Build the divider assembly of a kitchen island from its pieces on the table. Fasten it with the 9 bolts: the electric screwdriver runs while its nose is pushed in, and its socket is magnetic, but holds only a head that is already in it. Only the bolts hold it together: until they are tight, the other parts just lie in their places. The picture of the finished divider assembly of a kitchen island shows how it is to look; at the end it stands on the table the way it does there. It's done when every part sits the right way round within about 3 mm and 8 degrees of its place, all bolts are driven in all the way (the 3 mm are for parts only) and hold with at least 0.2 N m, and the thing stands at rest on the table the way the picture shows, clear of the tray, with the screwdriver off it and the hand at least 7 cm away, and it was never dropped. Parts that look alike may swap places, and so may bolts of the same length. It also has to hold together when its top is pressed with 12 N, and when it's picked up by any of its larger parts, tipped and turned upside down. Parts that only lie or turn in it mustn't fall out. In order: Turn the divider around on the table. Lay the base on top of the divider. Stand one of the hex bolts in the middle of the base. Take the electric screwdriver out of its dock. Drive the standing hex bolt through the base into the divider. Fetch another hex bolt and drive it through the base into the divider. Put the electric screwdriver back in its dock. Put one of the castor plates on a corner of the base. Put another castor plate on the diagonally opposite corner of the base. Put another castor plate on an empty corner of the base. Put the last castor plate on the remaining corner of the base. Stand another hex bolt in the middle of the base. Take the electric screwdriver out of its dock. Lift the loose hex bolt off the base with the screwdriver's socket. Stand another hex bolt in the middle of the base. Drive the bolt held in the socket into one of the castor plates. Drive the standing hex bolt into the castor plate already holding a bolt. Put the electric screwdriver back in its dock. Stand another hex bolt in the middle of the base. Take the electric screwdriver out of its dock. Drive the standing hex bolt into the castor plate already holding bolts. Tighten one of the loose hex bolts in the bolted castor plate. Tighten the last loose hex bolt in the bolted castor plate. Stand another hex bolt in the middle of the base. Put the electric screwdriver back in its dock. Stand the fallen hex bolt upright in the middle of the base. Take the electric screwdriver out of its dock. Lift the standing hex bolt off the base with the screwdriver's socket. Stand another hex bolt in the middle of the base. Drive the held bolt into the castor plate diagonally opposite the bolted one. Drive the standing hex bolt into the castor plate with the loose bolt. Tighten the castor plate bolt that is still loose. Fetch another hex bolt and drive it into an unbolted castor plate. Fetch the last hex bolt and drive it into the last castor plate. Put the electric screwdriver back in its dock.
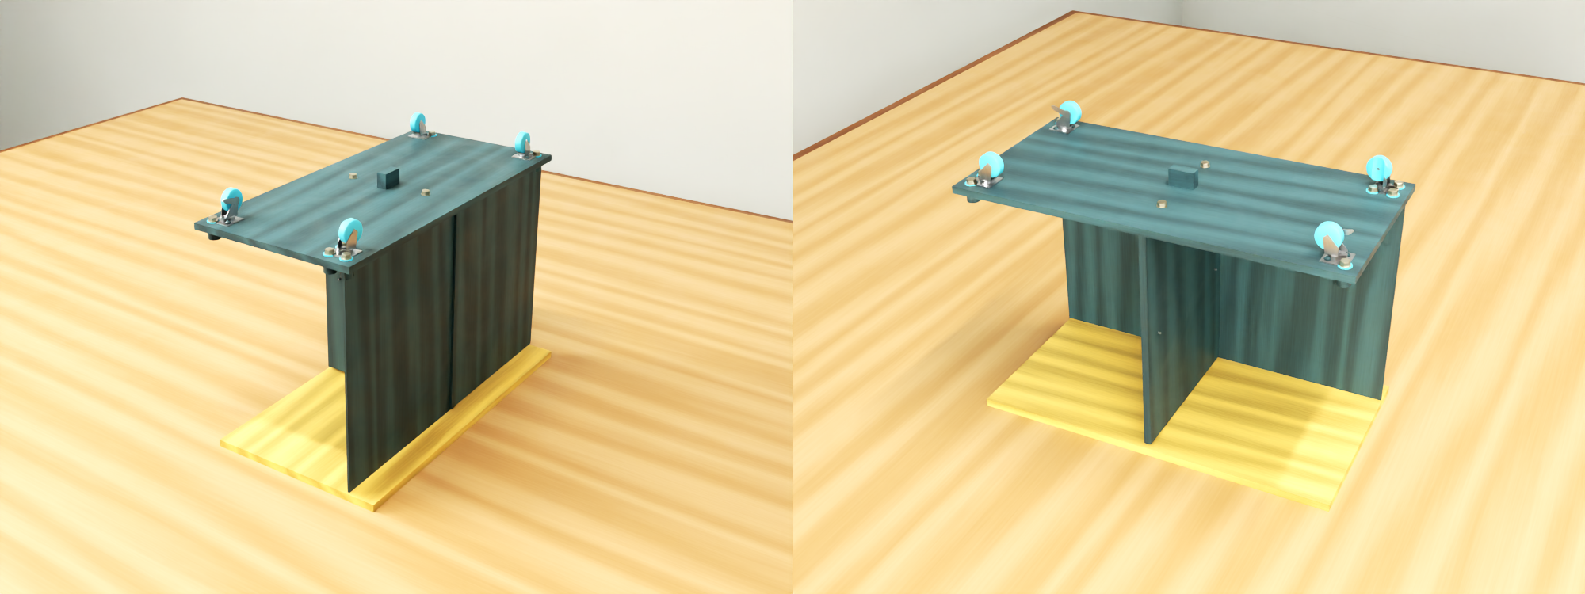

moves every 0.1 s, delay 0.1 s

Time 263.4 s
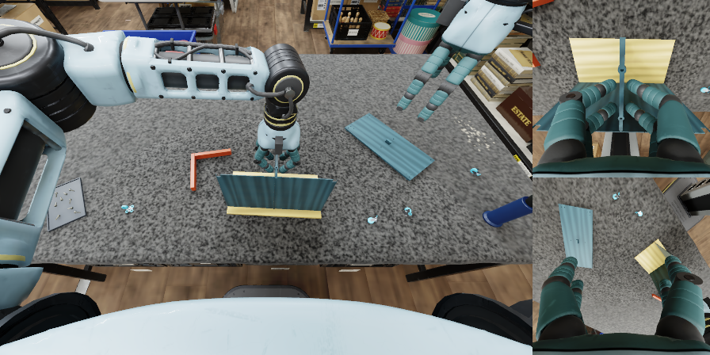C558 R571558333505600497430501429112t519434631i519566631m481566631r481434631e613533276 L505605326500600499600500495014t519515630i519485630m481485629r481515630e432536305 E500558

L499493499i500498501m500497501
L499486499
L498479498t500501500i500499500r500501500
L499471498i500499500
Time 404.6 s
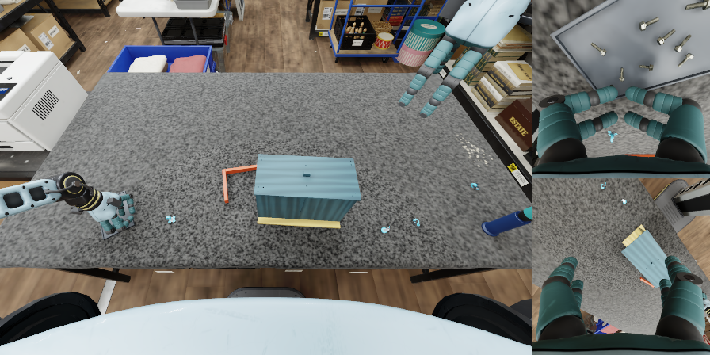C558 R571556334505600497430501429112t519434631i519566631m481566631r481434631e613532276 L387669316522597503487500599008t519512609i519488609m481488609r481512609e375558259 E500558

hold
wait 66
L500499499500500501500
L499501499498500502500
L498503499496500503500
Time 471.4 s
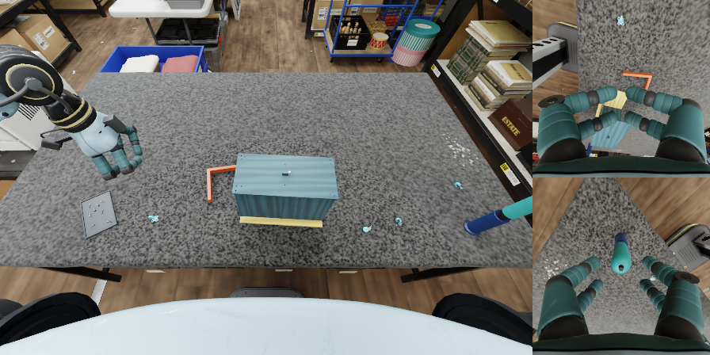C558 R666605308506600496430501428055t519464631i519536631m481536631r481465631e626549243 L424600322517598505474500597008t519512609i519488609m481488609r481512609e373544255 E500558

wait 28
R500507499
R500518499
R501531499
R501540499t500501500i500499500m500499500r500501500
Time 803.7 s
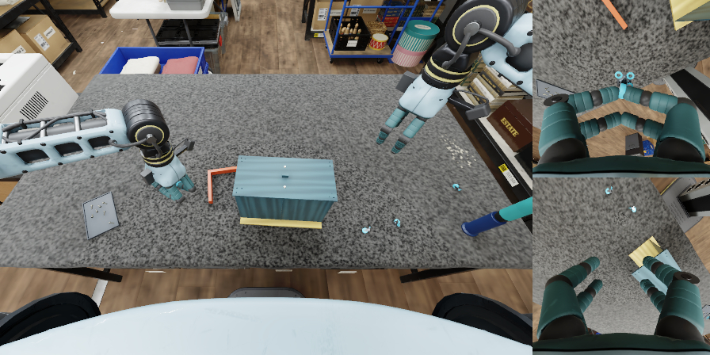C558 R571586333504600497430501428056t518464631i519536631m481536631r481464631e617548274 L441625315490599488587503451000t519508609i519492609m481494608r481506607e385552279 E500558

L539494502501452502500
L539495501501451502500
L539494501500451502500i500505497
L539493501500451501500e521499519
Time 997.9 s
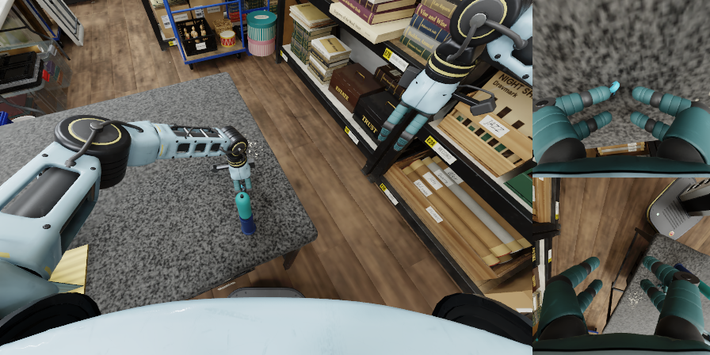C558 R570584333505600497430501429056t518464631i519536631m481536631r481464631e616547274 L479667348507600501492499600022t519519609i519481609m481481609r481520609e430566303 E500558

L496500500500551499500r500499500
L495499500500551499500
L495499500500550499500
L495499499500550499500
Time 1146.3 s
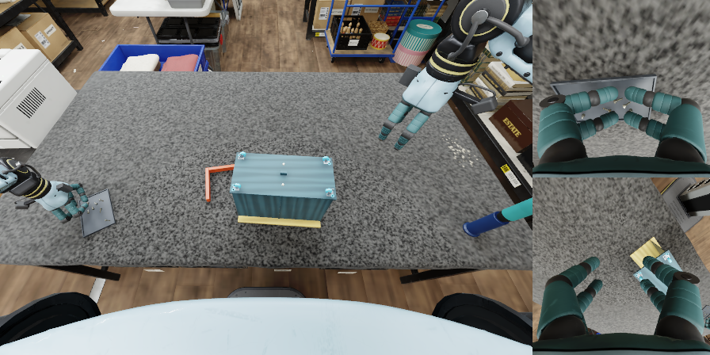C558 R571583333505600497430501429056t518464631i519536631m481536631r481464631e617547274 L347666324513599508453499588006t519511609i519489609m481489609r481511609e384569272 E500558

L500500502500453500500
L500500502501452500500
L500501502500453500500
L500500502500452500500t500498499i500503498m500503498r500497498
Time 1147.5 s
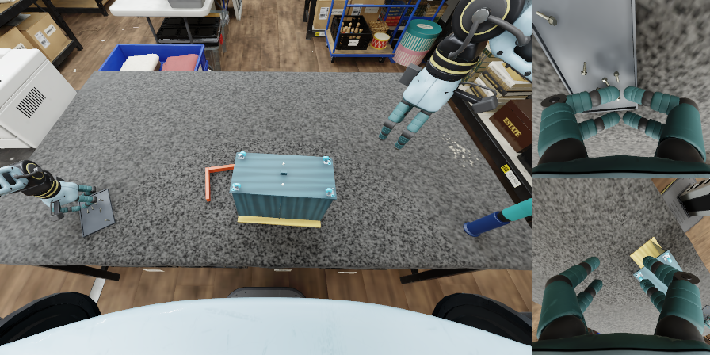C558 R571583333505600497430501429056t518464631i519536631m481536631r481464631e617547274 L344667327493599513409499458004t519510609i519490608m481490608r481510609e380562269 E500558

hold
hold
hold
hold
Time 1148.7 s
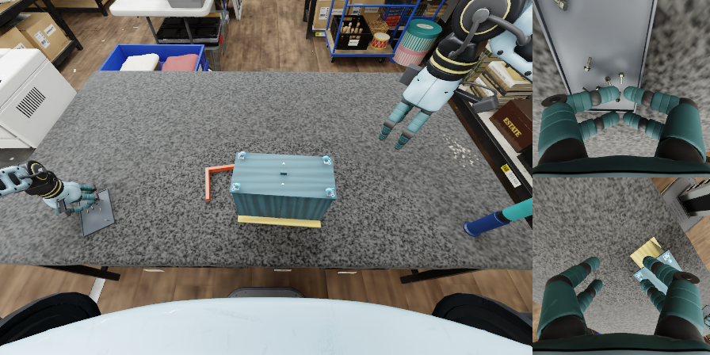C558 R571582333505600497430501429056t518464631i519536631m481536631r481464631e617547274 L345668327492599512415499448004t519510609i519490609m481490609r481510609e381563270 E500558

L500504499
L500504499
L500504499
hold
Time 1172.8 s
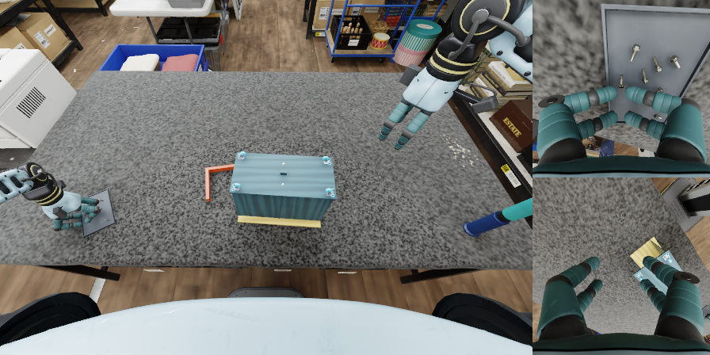C558 R571583333505600497430501429056t518464631i519536631m481536631r481464631e617547274 L351670313509599486585499552008t519512609i519488609m481488609r481512609e382568269 E500558

L501499499
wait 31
Lt500495500i500505500m500505500r500495500
hold
Lt500495500i500505500m500505500r500495500
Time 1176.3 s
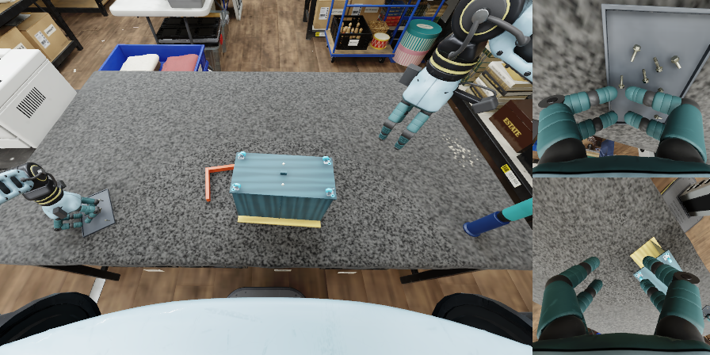C558 R571583333505600497430501429056t518464631i519536631m481536631r481464631e617547274 L351670313509599486585499552006t519511609i519488609m481488609r481511609e382569269 E500558

Lt500496500i500505500m500505500r500495500
Lt500498499i500502499m500502499r500498499
Lt500498498i500503498m500503498r500497498
Lt500498498
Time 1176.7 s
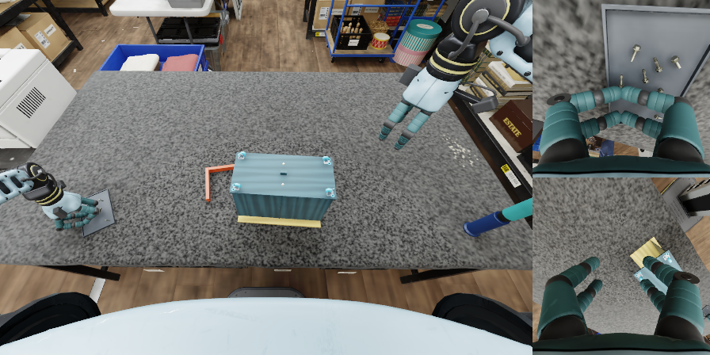C558 R571583333505600497430501429056t518464631i519536631m481536631r481464631e617547274 L351670313509599486585499552000t519506610i519493609m481493610r481506610e382569269 E500558

Lm500503498r500497498
Lt500498499
hold
Li500503498
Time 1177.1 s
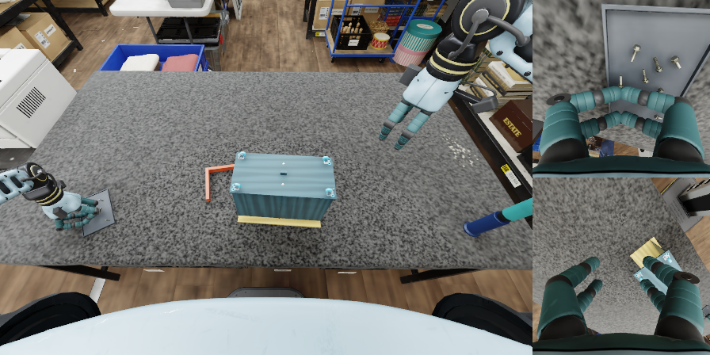C558 R571583333505600497430501429056t518464631i519536631m481536631r481464631e617547274 L351670313509599486585499552000t519506609i519493609m481494609r481506609e382569269 E500558

hold
hold
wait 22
Li500504497m500503498r500497498
Lt500497498i500506496m500506496r500494496
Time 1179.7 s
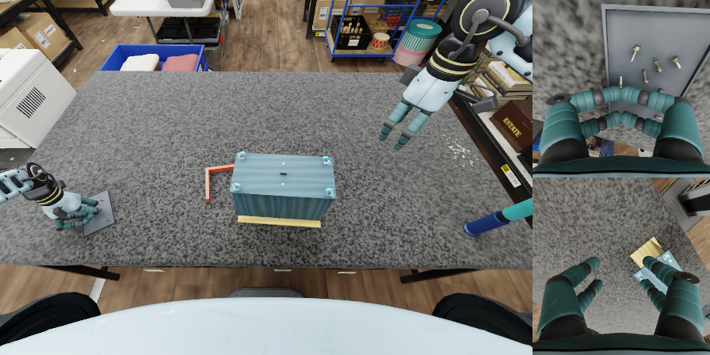C558 R571583333505600497430501429056t518464631i519536631m481536631r481464631e617547274 L351670313509599486585499552000t519506609i519493609m481494609r481506609e382569269 E500558

Lt500496498i500507495
L501498499
L500497499t500496497m500506496
L500495499
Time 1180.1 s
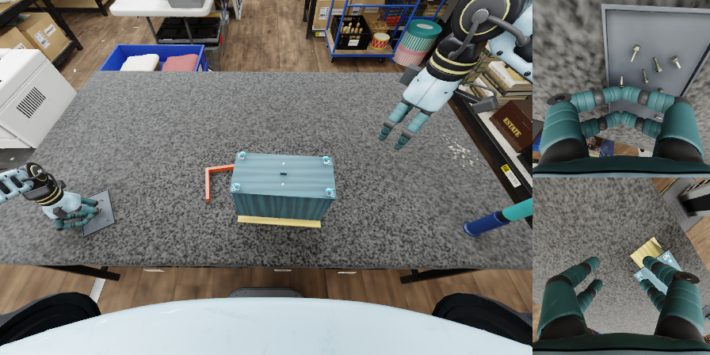C558 R571583333505600497430501429056t518464631i519536631m481536631r481464631e617547274 L351670313509599486585499552000t519506610i519494609m481494609r481506609e382569269 E500558

L501492498
L502489496
L504486494
L507486489
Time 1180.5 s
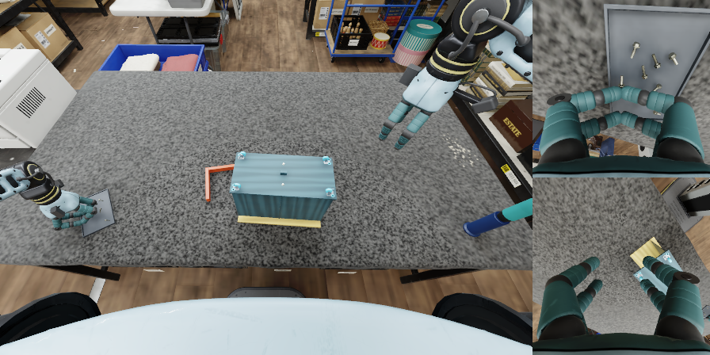C558 R571583333505600497430501429056t518464631i519536631m481536631r481464631e617547274 L352668313509599486585499552000t519506610i519494609m481494609r481506609e381567267 E500558

L510487485
L509490486
L507494491500500499500
Li500506496
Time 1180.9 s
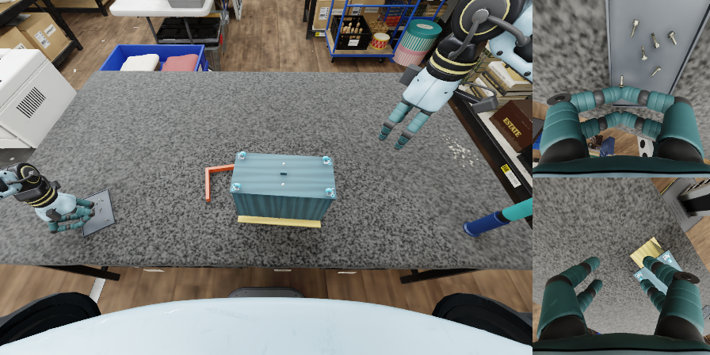C558 R571583333505600497430501429056t518464631i519536631m481536631r481464631e617547275 L354664309509599487585500552000t519506610i519494609m481494609r481506609e377562261 E500558

hold
hold
hold
hold
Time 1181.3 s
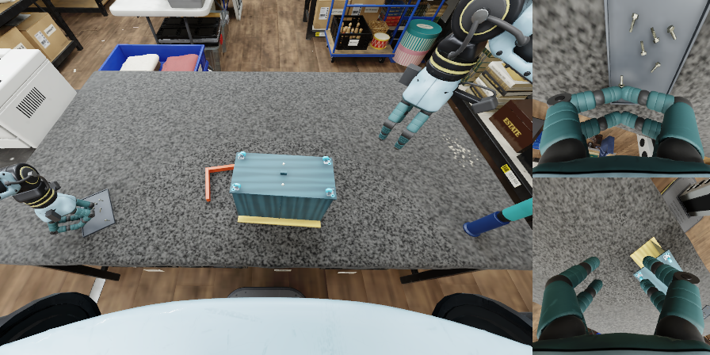C558 R571583333505600497430501429056t518464631i519536631m481536631r481464631e617547274 L355664308510599486585499552000t519506610i519494609m481494609r481506609e376561260 E500558

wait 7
L500499499
hold
hold
hold
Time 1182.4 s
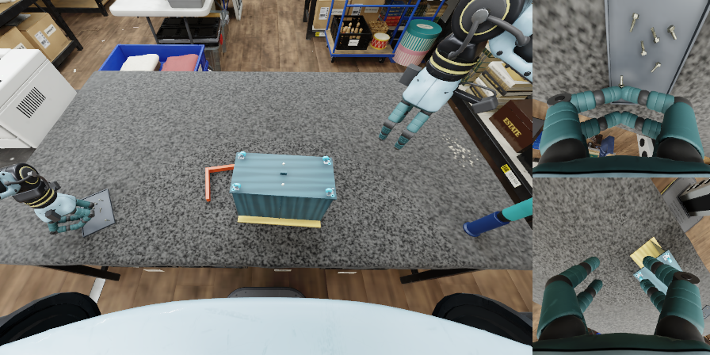C558 R571583333505600497430501429056t518464631i519536631m481536631r481464631e617547275 L354664308510599486585499552000t519506610i519494609m481494609r481506609e376561260 E500558

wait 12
Lt500495496
hold
hold
hold
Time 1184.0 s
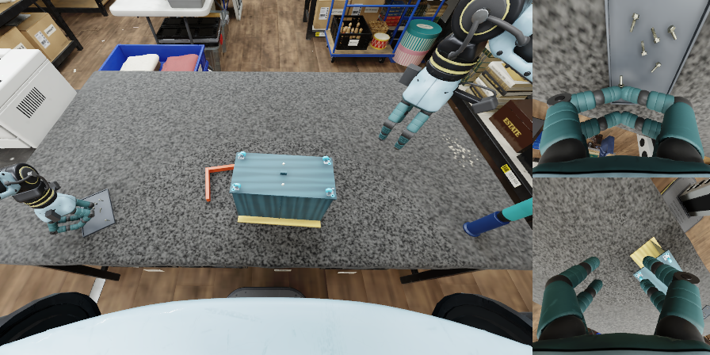C558 R571583333505600497430501429056t518464631i519536631m481536631r481464631e617547275 L354664308510599486585499552000t519506609i519494609m481494609r481506609e376561260 E500558

hold
Lt500496497
hold
hold
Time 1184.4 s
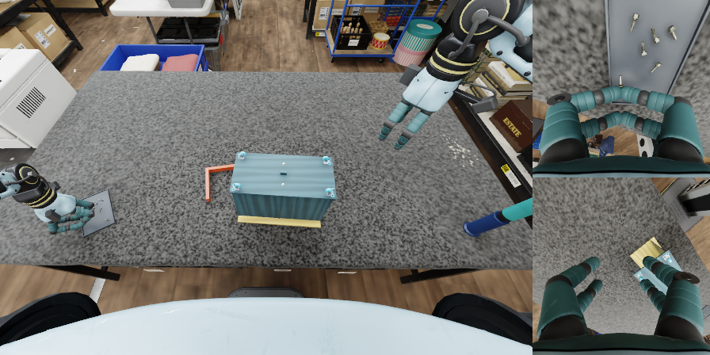C558 R571583333505600497430501429056t518464631i519536631m481536631r481464631e617547275 L354664308510599486585499552000t519506609i519493610m481494609r481506609e376561260 E500558

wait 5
Li500507494
Lt500496498
hold
hold
L501498499t500496497
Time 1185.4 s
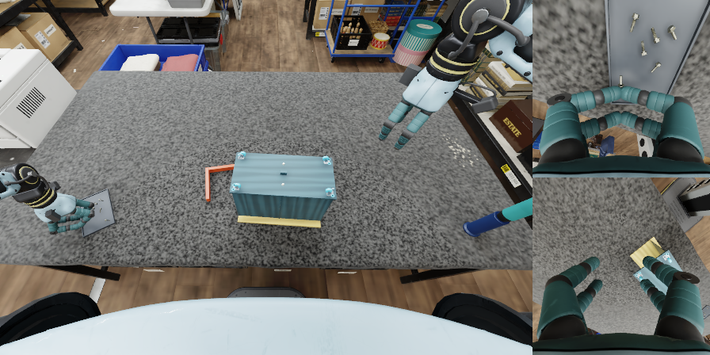C558 R571583333505600497430501429056t518464631i519536631m481536631r481464631e617547275 L354664308510599486585499552000t519506610i519494609m481494609r481506609e376561260 E500558

L506494500
L513487501i500506496
L524477503
L533468504
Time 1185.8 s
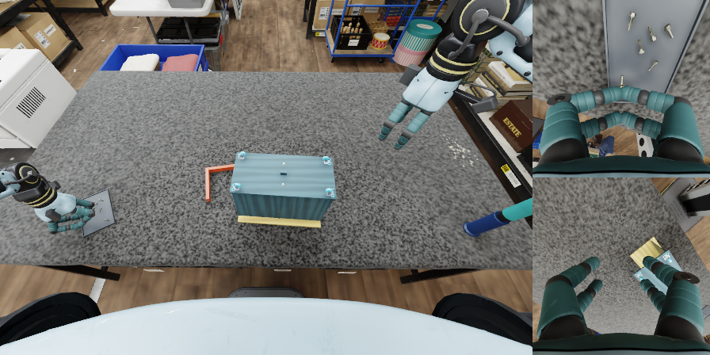C558 R571583333505600497430501429056t518464631i519536631m481536631r481464631e617547274 L356663308510599486585499552000t519506610i519494609m481494609r481506609e376560259 E500558

L541460505
L546454505
L549452505
L550452505
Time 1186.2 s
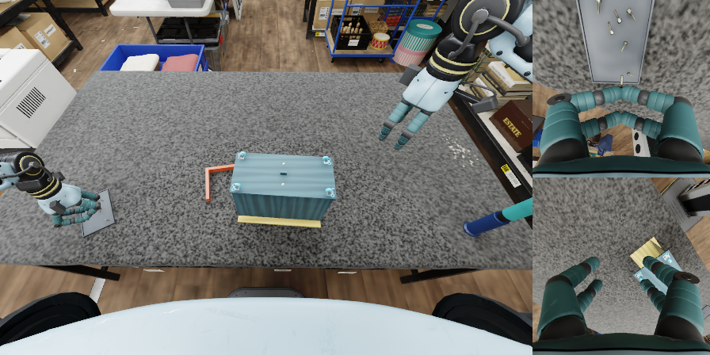C558 R571583333505600497430501429056t518464631i519536631m481536631r481464631e617547275 L367652310509599487585499552000t519506610i519494609m481494609r481506609e373555253 E500558

L552454504
L554457504
L557461505
L559464506499499499500e502494511
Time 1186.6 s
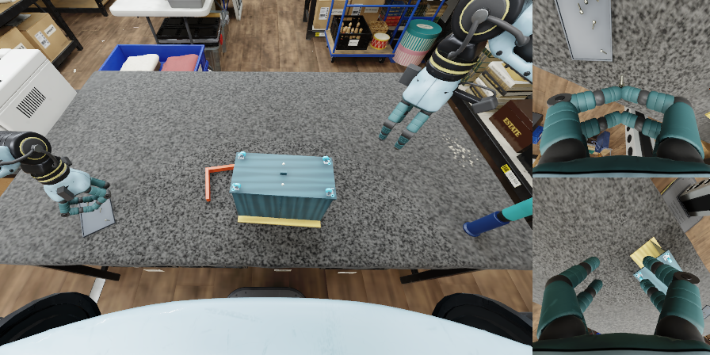C558 R571583333505600497430501429056t518464631i519536631m481536631r481464631e616547275 L383637312509599487585499552000t519506610i519494609m481494609r481506609e372552248 E500558

L561468507497495498500t500495496
L562471508496491497500
L563476508495487496500
L564480508494485495500
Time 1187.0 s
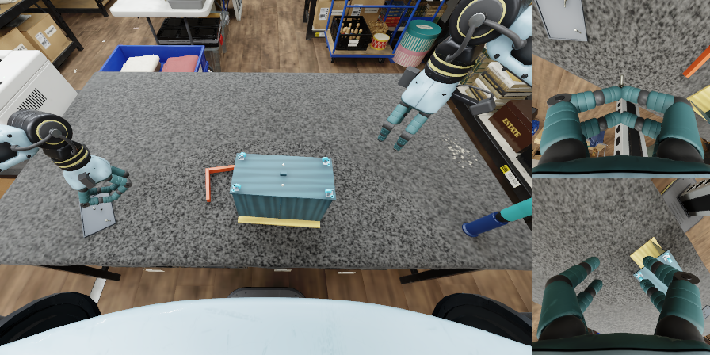C558 R571584333505600497430501429056t518464631i519536631m481536631r481464631e616547275 L402628315510598486583499556000t519506610i519494609m481494609r481506609e373551252 E500558

L566484508494485494500e511499534
Re499502501 L567489508494484494500
L568491508495484494500e515499537
L569493508495484494500
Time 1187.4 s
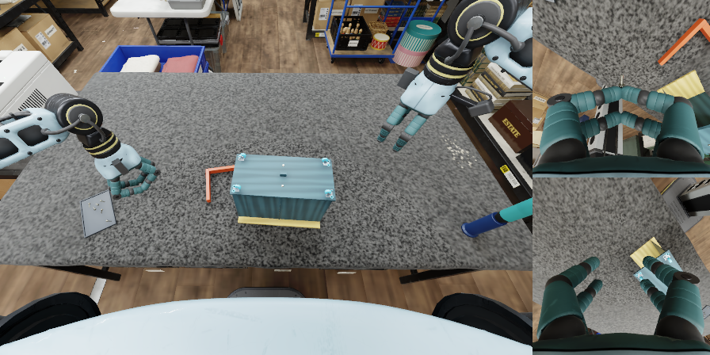C558 R571585333505600497430501429056t518464631i519536631m481536631r481464631e617547274 L423623318518597482573499569000t519506610i519494609m481494609r481506609e376553262 E500558

L570493507495485494500
L571495506496485494500
L572495505496485494500
L571495505496484493500e525502534
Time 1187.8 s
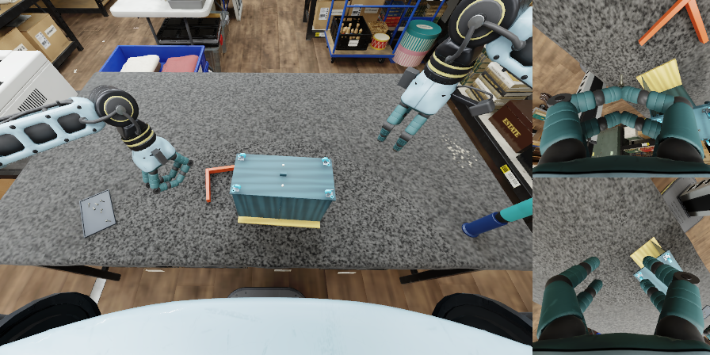C558 R571584333505600497430501429056t518464631i519536631m481536631r481464631e616547274 L445620320526595481560500580000t519506610i519494609m481494609r481506609e381553274 E500558

Re499503502 L571494506497484493500
L572494507497484493500
L571494508498484493500
L570494508498484492500e533503530
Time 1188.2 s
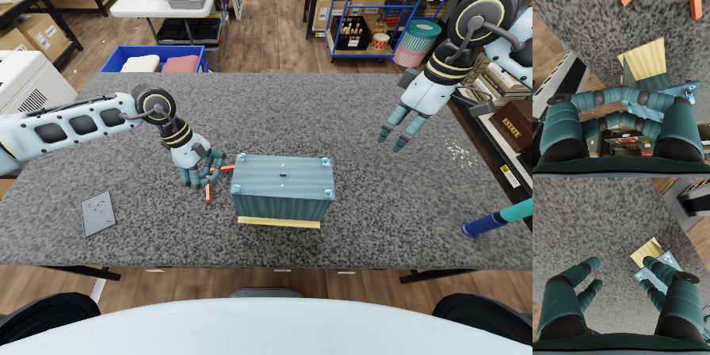C558 R571584333505600497430501429056t518464631i519536631m481536631r481464631e616547274 L468619323535592482546500589000t519506610i519494609m481494609r481506609e390554285 E500558

L569494508498484492500
L569494508498484492500
L569494507499484492500i500505497
L568495507499484492500
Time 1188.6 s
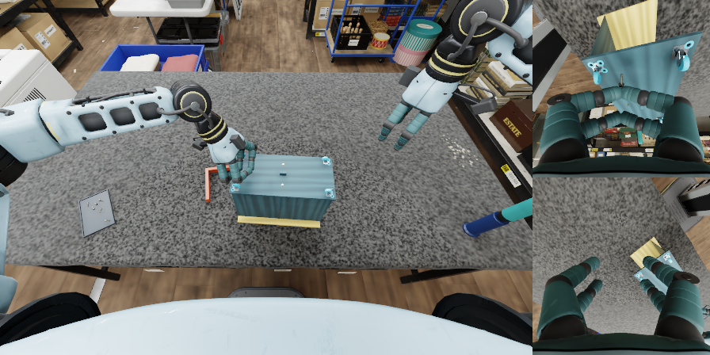C558 R570583333505600497430501429056t518464631i519536631m481536631r481464631e616547274 L490616326544589486530500595000t519506610i519494609m481494609r481506609e401554294 E500558

L564495506500485492500
L557495505500487493500i500506496
L546495504500489494500
L535496503500492495500i500507495
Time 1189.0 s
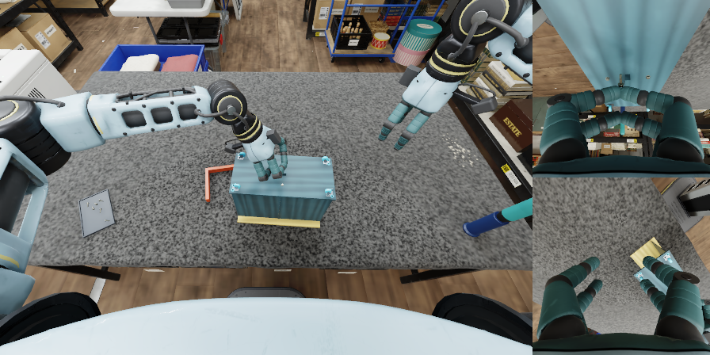C558 R570583333505600497430501429056t518464631i519536631m481536631r481464631e616547274 L511614328552585492514500599000t519505609i519493610m481494609r481506609e413555301 E500558

L522498503
L511499501501497498500
hold
Lt500497498
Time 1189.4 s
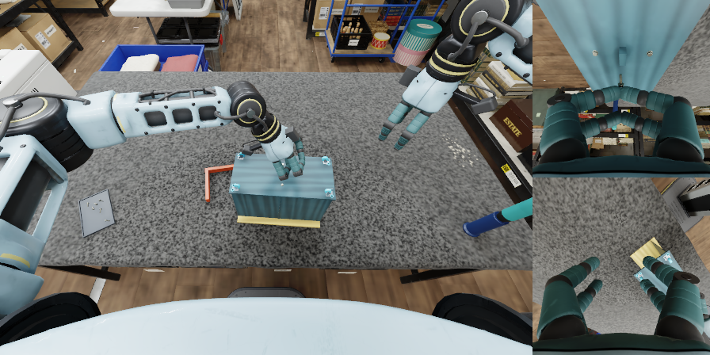C558 R570583333505600497430501429056t518464631i519536631m481536631r481464631e616547274 L521613329556583496507500600000t519505609i519493610m481494609r481506609e419556303 E500558

hold
hold
hold
Li500507494
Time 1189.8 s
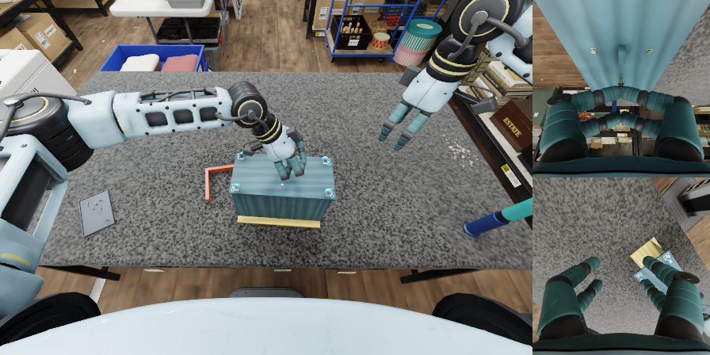C558 R570583333505600497430501429056t518464631i519536631m481536631r481464631e616547274 L521613330556583497506500600000t519505609i519493610m481494609r481506609e419555303 E500558

hold
hold
hold
hold
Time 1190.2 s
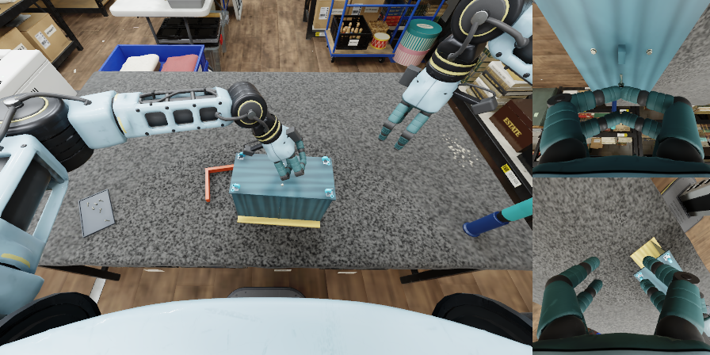C558 R570583333505600497430501429056t518464631i519536631m481536631r481464631e616547274 L521613330556583497506499600000t519505609i519494609m481494609r481506609e419555303 E500558

hold
hold
hold
Li500506496
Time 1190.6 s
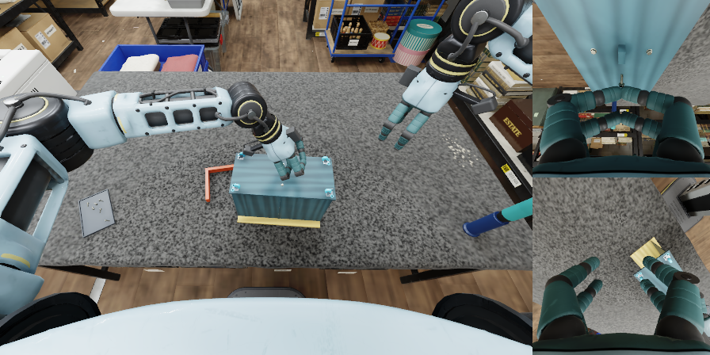C558 R570583333505600497430501429056t518464631i519536631m481536631r481464631e616547274 L521613330556583497506499600000t519506610i519494609m481494609r481506609e419555303 E500558

hold
hold
hold
hold
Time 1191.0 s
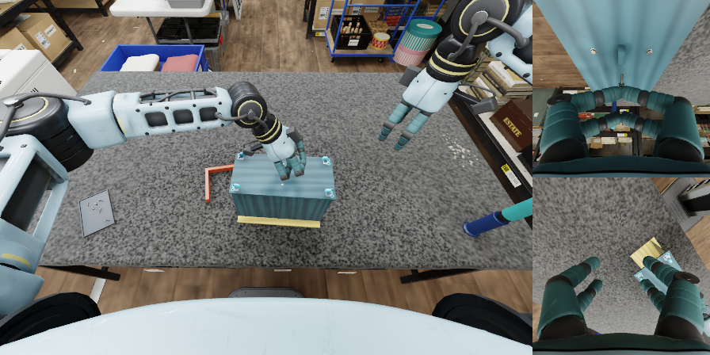C558 R570583333505600497430501429056t518464631i519536631m481536631r481464631e616547274 L521613330556583497506499600000t519506610i519494609m481494609r481506609e419555303 E500558

hold
Lt500496496
hold
hold
hold
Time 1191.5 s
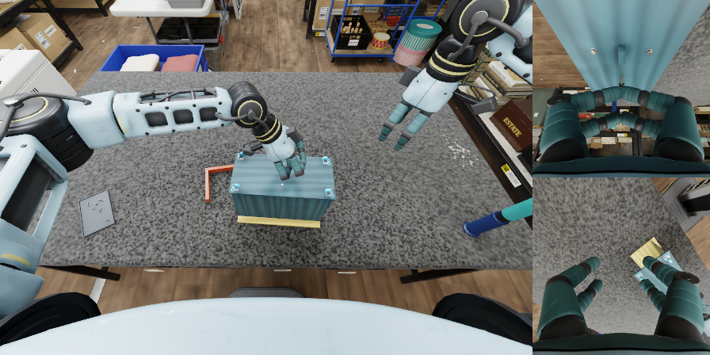C558 R570583333505600497430501429056t518464631i519536631m481536631r481464631e616547274 L521613330556583497506499600000t519506609i519494609m481494609r481506609e419555303 E500558

Lt500496497
hold
hold
Lt500496498
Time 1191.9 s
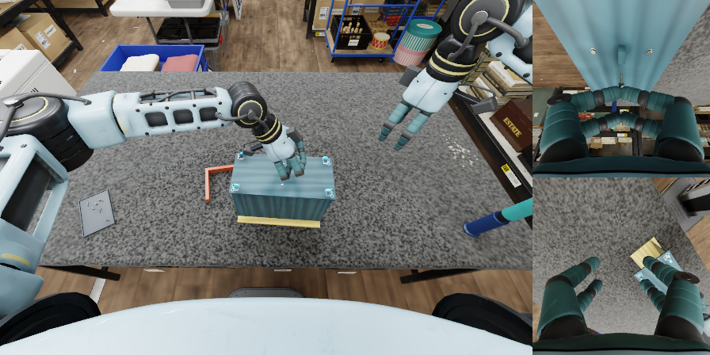C558 R570583333505600497430501429056t518464631i519536631m481536631r481464631e616547274 L521613330556583497506499600000t519506609i519494609m481494609r481506609e419555303 E500558

hold
hold
Lr500494496
hold
